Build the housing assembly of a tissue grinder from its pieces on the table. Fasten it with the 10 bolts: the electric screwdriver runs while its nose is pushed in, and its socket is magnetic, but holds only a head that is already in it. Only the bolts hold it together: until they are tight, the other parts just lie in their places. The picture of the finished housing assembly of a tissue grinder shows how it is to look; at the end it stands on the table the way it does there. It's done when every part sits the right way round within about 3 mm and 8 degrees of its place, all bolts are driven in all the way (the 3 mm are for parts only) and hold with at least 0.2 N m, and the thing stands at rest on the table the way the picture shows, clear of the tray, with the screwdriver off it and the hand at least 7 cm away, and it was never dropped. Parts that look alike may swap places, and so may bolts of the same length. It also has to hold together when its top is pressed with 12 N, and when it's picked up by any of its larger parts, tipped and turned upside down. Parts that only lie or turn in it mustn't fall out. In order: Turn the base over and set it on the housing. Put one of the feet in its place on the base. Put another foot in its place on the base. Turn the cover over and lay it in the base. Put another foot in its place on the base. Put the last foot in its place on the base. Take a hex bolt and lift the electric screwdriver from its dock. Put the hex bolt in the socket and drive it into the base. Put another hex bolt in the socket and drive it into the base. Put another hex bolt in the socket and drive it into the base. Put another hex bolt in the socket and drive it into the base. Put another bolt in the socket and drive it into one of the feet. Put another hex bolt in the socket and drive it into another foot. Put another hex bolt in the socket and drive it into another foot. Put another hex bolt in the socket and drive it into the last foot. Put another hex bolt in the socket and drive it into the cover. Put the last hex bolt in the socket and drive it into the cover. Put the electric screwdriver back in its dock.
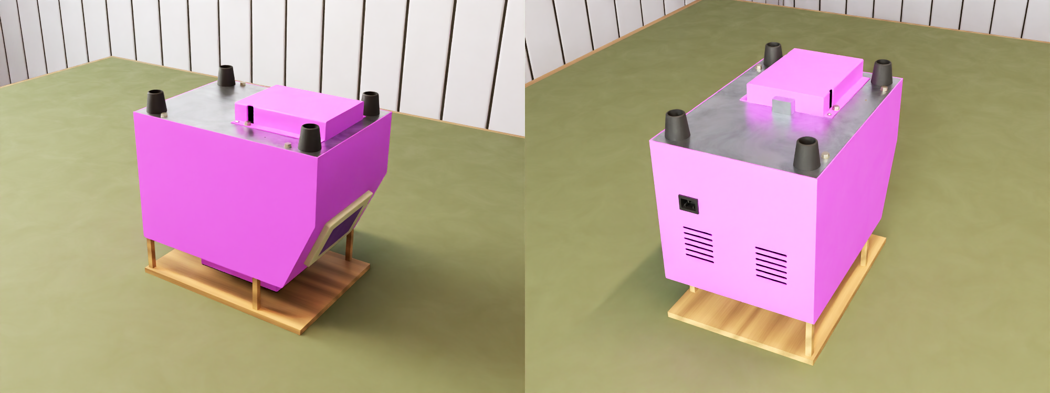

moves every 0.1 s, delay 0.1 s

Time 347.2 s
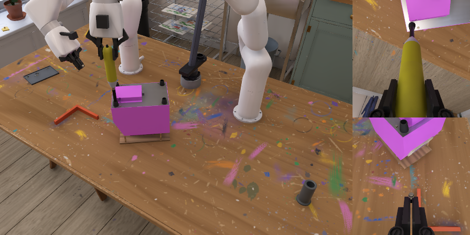C542 R403674525559571461445500417001e449591604 L444633476497596472600501494033e548597514

L500502500
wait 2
L500501499
L500500499
L501499500
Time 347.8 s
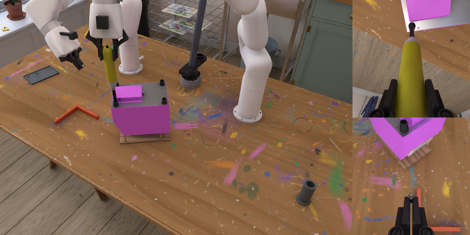C542 R403674525559571461445500417001e449591604 L444634476497596472600501494033e548597514

hold
L502500500
L501501500
L500502500
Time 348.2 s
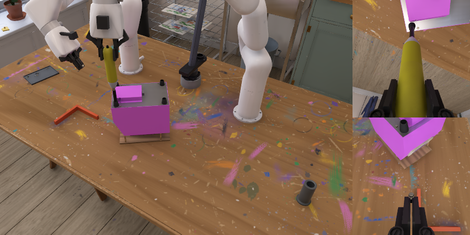C542 R403674525559571461445500417001e449591604 L445634476497596472600501494033e549596514

L499503500
L498503500
L498502500
L497502500
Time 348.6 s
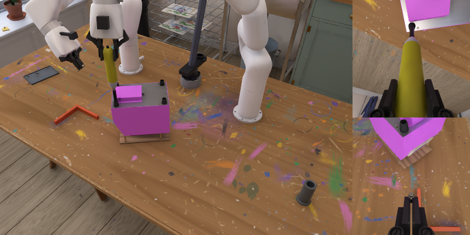C542 R403674525559571461445500417001e449591604 L444634476497596472600501494033e548597514

hold
hold
hold
L499501500
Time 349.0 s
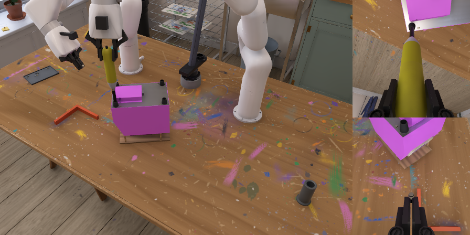C542 R403674525559571461445500417001e449591604 L444634476498596472600501494033e547597514

hold
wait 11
L500501501
L501501500
L501502500
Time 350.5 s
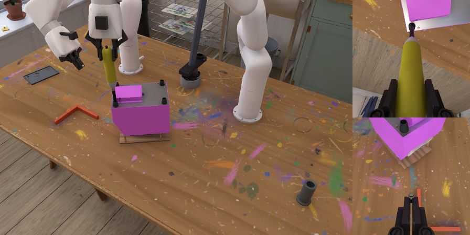C542 R403674525559571461445500417001e449591604 L444634476498596472600501494033e547597514

L502503499
L501504500
L501506500
L500508500
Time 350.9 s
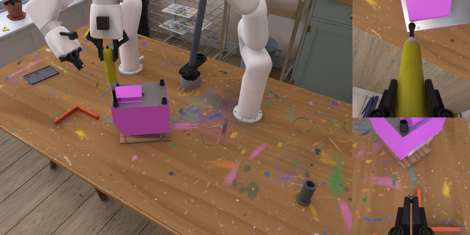C542 R403674525559571461445500417001e449591604 L444634476497596472600502494033e549596514

L500508500
hold
L500508500
hold
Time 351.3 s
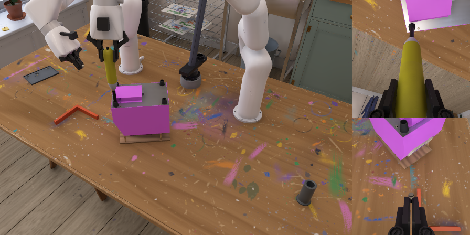C542 R403674525559571461445500417001e449591604 L444635476497596472600502494033e549596514

L500508500
hold
L500509500
hold
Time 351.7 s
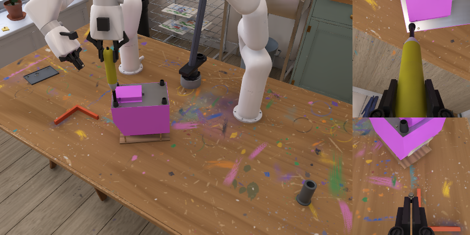C542 R403674525559571461445500417001e449591604 L444635476497596472600502494033e549596514

hold
L501509500
hold
hold
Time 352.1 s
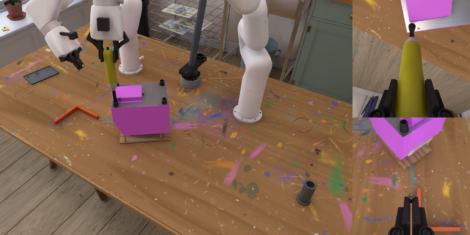C542 R403674525559571461445500417001e449591604 L444635476497596472600502494033e549596514

L500509500
hold
hold
L500509500
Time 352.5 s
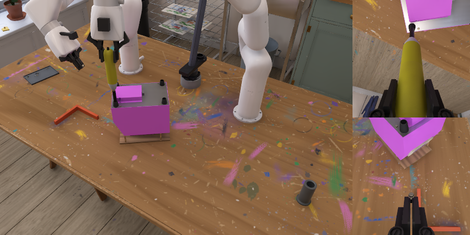C542 R403674525559571461445500417001e449591604 L445636476496596472600502494033e549596514

hold
L500509500
hold
L500510500
